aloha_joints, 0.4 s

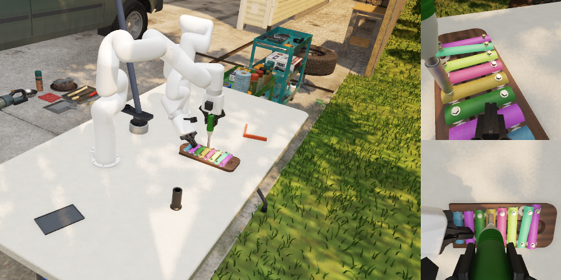R joints 9 5 37 120 1 52 -47, 398 29 187, 0 9 -100, 100 3 1, 36. L joints 40 11 24 152 -122 48 159, 331 -3 49, 78 -26 -56, -31 -95 1, 0. Camera 1058 -1475 1010, -35 80 -49, 88 46 12
[0.702, 0.191, 0.417, 2.648, -2.125, 0.833, 2.770, 0.00, 0.164, 0.092, 0.642, 2.092, 0.010, 0.915, -0.812, 0.40]

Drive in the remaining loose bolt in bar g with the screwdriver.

[0.700, 0.202, 0.414, 2.649, -2.128, 0.831, 2.770, 0.01, 0.201, 0.158, 0.645, 2.024, -0.076, 0.970, -0.727, 0.29]
